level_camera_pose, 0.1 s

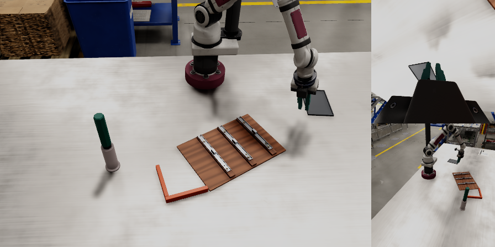R 425 770 831, 27 95 14, -87 17 47, 12. Camera 1591, 0 72 70, 100 0 0
R606693458527595514413517547012

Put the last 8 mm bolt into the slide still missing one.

R613692469531593518422514561012
